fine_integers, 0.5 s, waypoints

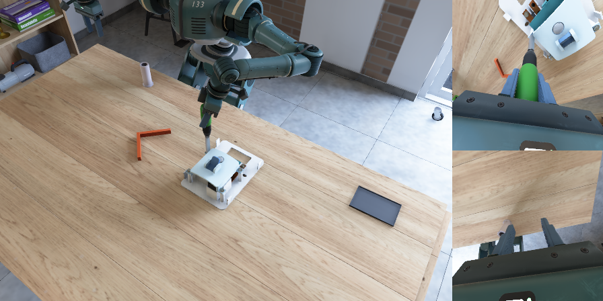R 327 -311 264, 0 1 -100, 0 -100 -1, 53. L 447 331 223, 17 -29 -94, 87 50 0, 34. Base. Camera 1100 879 1027, -54 -38 -75, -58 82 0
32725,-31081,26422,-31341,49,35,5252,44723,33100,22302,14159,24500,-2467,3435,0,0,0

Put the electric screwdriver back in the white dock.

32902,-30979,26570,-31352,49,62,5252,44772,33191,22008,14147,24501,-2490,16,0,-3,0
